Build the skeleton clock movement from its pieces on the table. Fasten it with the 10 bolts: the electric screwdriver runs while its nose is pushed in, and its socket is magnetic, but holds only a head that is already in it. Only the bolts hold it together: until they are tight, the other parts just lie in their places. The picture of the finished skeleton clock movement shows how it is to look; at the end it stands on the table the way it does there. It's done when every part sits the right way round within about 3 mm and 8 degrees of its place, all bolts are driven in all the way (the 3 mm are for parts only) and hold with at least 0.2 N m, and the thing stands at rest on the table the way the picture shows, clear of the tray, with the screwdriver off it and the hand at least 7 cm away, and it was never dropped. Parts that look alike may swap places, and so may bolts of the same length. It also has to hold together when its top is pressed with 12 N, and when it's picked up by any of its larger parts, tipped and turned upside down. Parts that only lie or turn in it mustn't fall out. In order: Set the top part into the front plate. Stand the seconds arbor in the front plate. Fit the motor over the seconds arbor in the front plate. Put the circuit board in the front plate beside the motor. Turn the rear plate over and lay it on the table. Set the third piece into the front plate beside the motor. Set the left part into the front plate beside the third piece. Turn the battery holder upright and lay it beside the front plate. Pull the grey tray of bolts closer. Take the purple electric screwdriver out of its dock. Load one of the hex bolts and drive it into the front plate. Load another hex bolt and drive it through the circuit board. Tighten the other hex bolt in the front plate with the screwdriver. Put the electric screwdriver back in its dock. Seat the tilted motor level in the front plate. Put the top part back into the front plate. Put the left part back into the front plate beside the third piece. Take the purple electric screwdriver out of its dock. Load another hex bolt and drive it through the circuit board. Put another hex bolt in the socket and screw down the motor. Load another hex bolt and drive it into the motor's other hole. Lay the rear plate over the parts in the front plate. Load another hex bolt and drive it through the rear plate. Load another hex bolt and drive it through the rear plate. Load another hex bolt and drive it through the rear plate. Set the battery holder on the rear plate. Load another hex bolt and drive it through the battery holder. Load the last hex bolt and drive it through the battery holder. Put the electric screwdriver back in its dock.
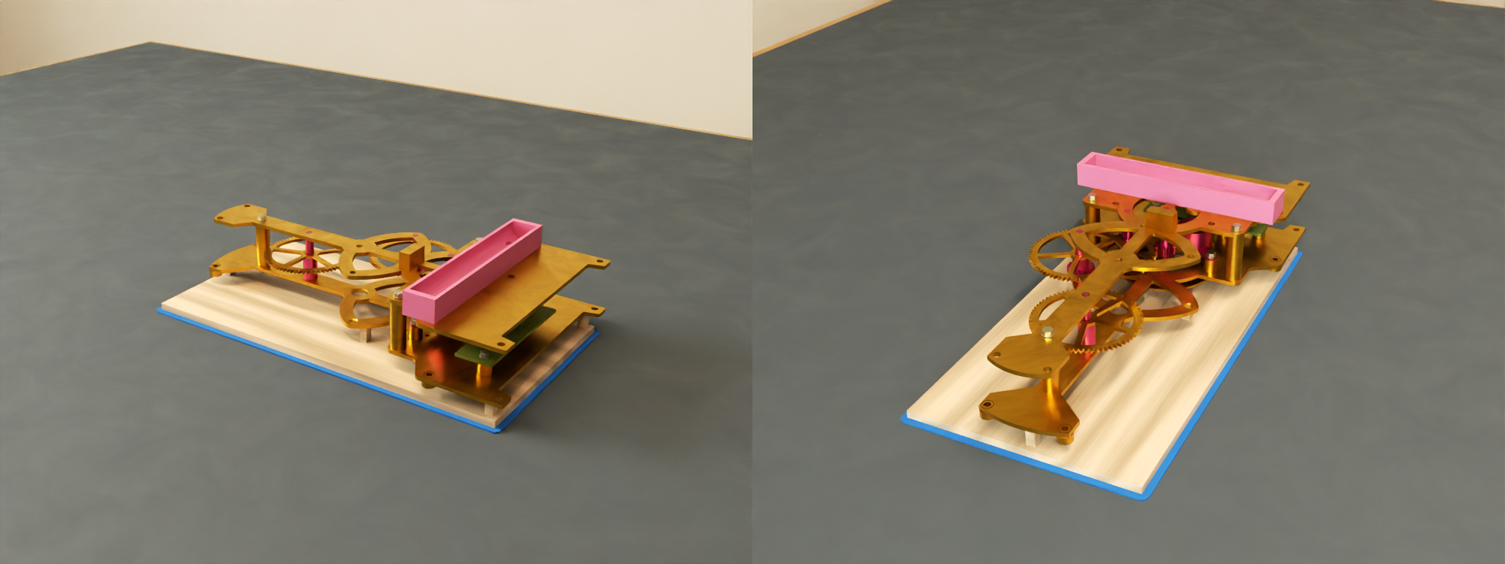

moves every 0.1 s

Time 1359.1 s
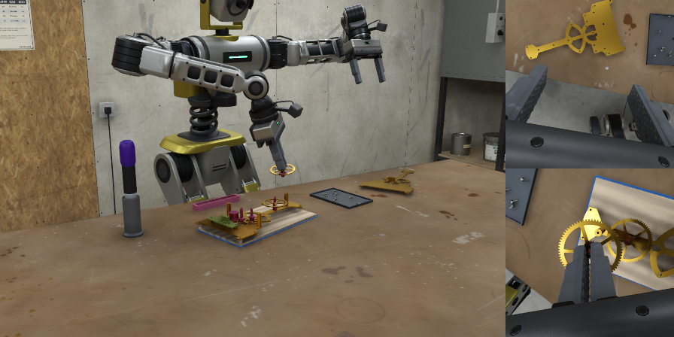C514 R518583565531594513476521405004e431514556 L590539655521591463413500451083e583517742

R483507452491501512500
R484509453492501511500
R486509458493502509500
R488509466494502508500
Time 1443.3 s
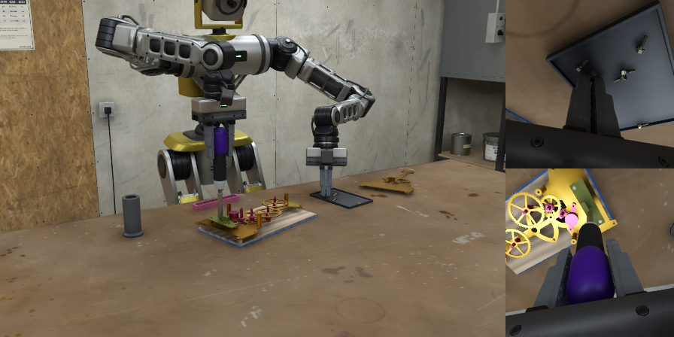C514 R482568533499600501412500452034e419504567 L550611596498596470600500493002e585556676

hold
hold
hold
hold
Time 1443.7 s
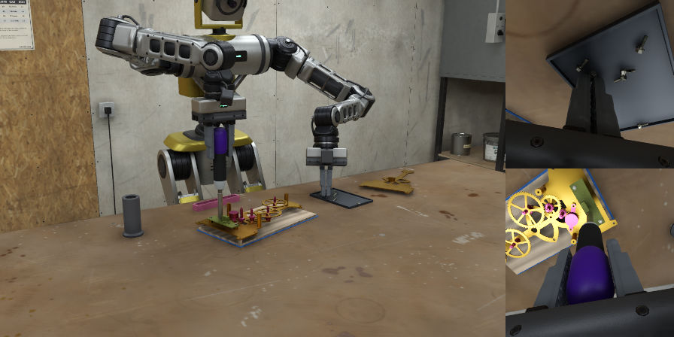C514 R482568533499600501412500452034e419504567 L550611596498596470600500493002e585556676

hold
hold
L502499500
R500504500 L504494498
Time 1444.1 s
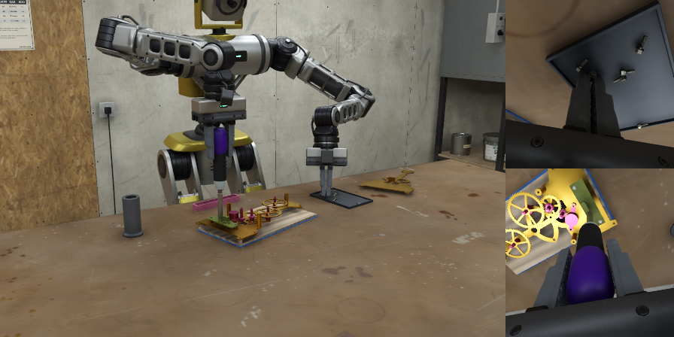C514 R482568533499600501412500452034e419504567 L550611596498596471600500493002e585556676

L507492496
L508497495
R500504500 L507503496
L503506497
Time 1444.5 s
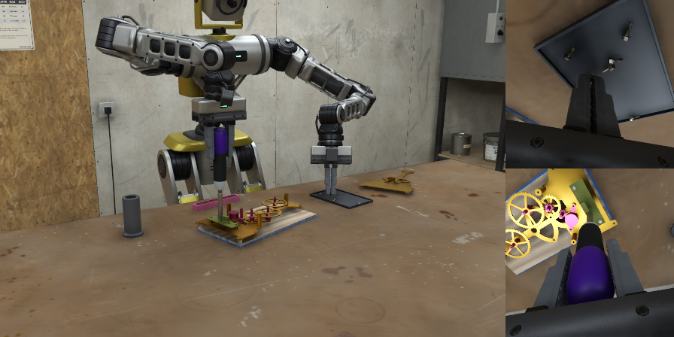C514 R482568533499600501412500452034e419504567 L553610595498596471600500493002e586555676

L500506499
R500504499
L500501500500500500507
R500504500
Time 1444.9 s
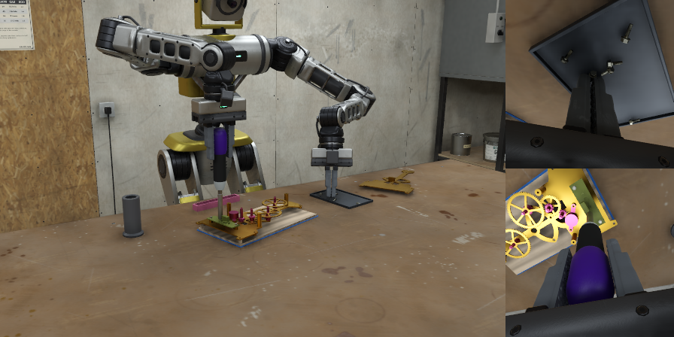C514 R482568533499600501412500452034e420504567 L553611595498596471600500493008e585556676

hold
R500504500
hold
hold
